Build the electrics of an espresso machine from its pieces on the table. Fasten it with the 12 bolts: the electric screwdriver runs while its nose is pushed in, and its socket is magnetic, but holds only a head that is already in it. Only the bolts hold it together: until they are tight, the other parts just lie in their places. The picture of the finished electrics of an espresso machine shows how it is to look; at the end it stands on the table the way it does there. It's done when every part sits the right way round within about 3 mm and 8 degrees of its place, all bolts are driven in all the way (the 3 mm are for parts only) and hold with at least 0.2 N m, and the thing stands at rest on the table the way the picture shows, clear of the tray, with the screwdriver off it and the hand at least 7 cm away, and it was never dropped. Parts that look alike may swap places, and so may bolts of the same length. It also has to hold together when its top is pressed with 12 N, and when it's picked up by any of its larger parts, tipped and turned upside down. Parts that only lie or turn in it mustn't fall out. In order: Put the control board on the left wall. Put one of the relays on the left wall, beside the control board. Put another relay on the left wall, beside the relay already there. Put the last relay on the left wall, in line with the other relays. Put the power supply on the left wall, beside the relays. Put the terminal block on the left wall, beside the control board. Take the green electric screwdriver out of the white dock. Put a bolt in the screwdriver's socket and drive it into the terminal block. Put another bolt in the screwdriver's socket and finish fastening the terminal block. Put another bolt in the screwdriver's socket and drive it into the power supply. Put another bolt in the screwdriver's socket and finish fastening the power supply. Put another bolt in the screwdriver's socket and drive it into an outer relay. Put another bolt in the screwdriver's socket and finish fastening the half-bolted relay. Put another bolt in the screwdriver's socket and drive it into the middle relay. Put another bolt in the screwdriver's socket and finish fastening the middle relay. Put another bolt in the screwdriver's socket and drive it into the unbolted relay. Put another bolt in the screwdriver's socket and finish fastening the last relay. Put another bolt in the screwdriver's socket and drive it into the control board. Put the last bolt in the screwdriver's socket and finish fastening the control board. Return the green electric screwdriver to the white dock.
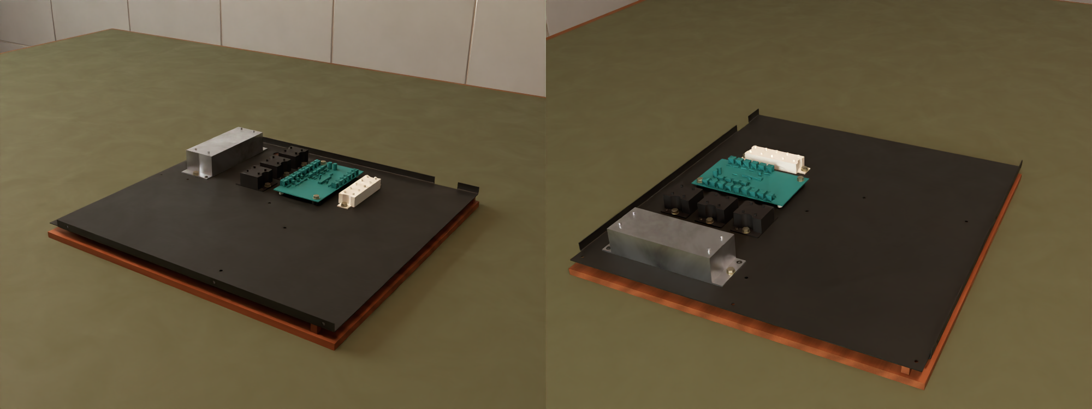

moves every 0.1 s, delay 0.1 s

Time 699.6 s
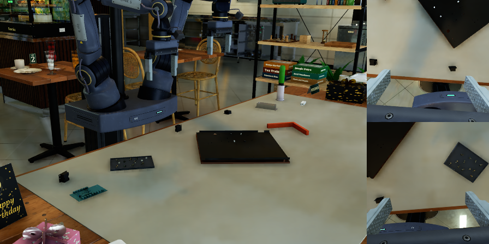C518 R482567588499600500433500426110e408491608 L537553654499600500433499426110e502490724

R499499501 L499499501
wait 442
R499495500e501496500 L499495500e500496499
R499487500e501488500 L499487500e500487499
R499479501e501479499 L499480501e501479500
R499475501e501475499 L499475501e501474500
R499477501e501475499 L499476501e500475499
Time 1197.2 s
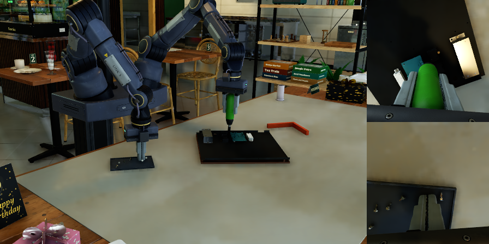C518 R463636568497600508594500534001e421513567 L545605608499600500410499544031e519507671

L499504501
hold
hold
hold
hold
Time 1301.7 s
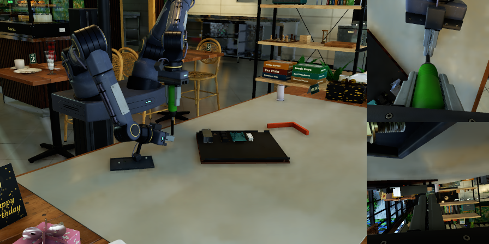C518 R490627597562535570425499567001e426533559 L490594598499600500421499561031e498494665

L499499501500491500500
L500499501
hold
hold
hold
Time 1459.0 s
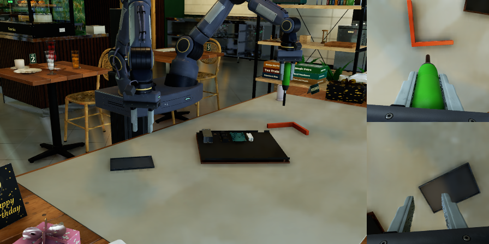C518 R468602546500600500402500521040e460490603 L614584673500600499401499489031e560491720

L509495551501484500500
L509494551500484500500
L509494550500484500500
L508495550500484500500
L508495550500484500500
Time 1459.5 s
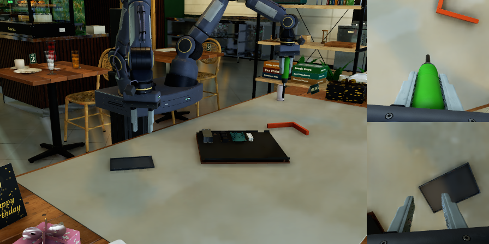C518 R468602546500600500402500521040e461490603 L620582701500600499409499459031e556488731

L508495550500484500500
L509495552501484500500
L509494550501484500500
L509494551500483500500
L509495550500484499500
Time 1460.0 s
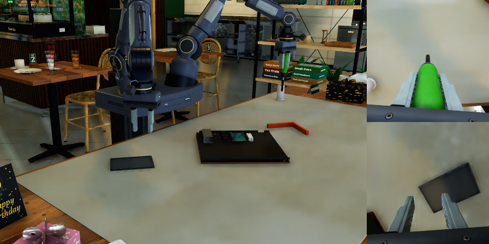C518 R468602546500600500402500521040e461490603 L625580728500600500425499434031e554488737

L509495551500484499500
L508495551500484500500
L508495551500484500500
L508495549501484500500
L508495550501484500500
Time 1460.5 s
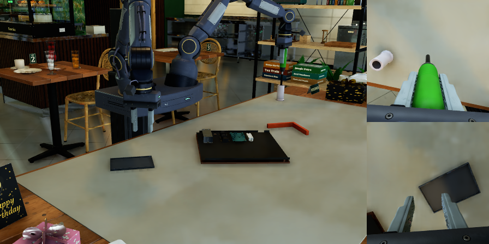C518 R468602546500600500402500521040e461490603 L631578755500600499448499414031e558491743

L508496550500484499500
L508496550500484499500
L507496547500485500500
L506499542500486500500
L505503532500489499500
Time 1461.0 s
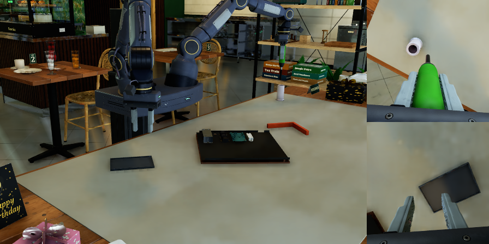C518 R468602546500600500402500521040e461490603 L636576782500600499476499403031e566501750

L503505520501494499500
L501505510501497500500
L499504503
hold
hold
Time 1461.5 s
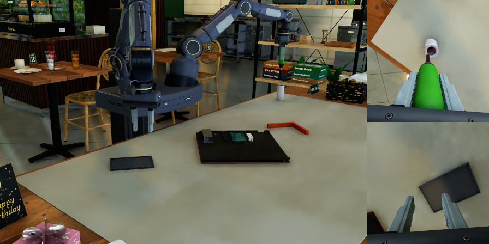C518 R468602546500600500402500521040e461490603 L638580792500600499487499401031e570508754

hold
L499498500
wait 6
L500500498
L501505497499499500500
L502510495
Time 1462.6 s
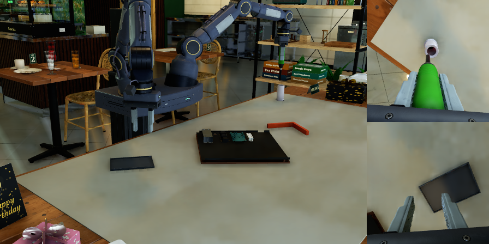C518 R468602546500600500402500521040e461490603 L638580792500600500487500401031e570508754

L502515496
L501520496
L500524498
L499525499
L498525499
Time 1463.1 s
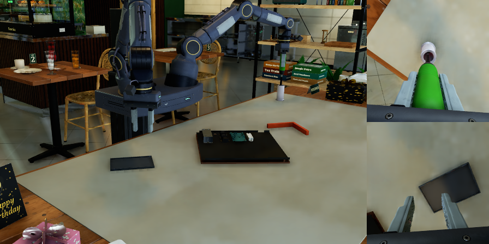C518 R468602546500600500402500521040e461490603 L640590790500600499488499401031e573512754

L499524499
L499519500
L499514501
L498510501
L499505500
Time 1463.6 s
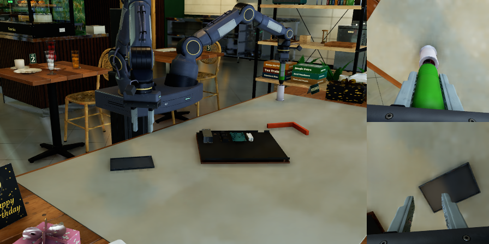C518 R468602546500600500402500521040e461490603 L640603790500600499488499401031e575516755

L499503499
L498503500
L498502500
L498501501
hold
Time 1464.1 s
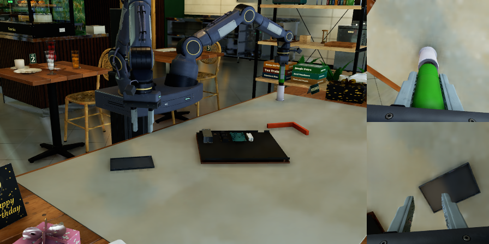C518 R468602546500600500402500521040e461490603 L640606790500600498488498401031e576517755

hold
hold
hold
hold
hold
L499500502501500500521
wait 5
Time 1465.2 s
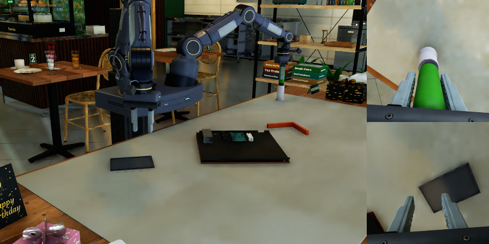C518 R468602546500600500402500521040e461490603 L640606790500600498488498401044e576518756

hold
hold
L498498499
L498496500
L499491500
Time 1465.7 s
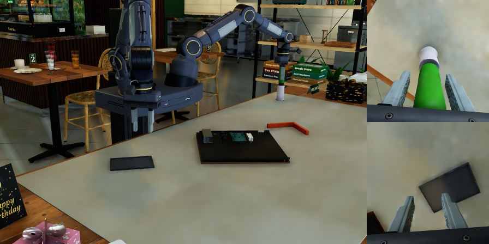C518 R468602546500600500402500521040e461490603 L640606790500600499488499401052e576517755

L499485500
L499479500
L499473500
L499468500
L498464500
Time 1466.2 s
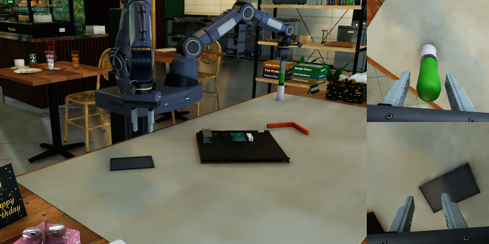C518 R468602546500600500402500521040e461490603 L640596790500600499488499401052e574514755

L498464500
L499466500
L499474500
L499481500
L499489500
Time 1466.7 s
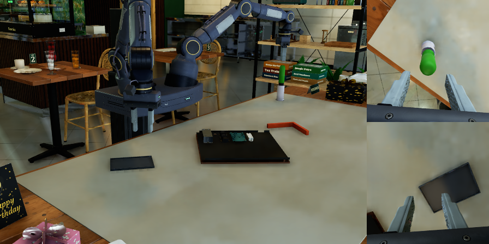C518 R468602546500600500402500521040e461490603 L640579790500600499488499401052e571509754

hold
hold
hold
hold
hold
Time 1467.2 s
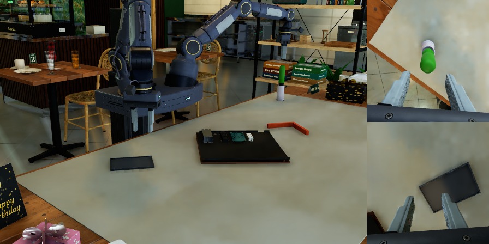C518 R468602546500600500402500521040e461490603 L640578790500600499488499401052e570508754

hold
hold
hold
hold
hold
